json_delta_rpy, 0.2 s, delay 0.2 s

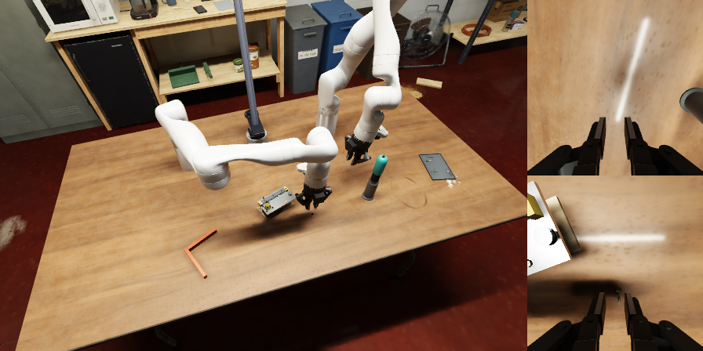R 472 94 67, -3 0 -100, 3 100 0, 22. L 340 315 109, -15 -4 -99, 96 22 -15, 22. Camera 1001 -186 923, -64 13 -76, 26 96 -5

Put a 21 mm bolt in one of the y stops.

{"right": {"position": {"x": -0.1, "y": 1.5, "z": -4.3}}, "left": {"position": {"x": -4.0, "y": 31.0, "z": 1.8}, "rotation": {"roll": 0.4, "pitch": -0.9, "yaw": 14.2}}}
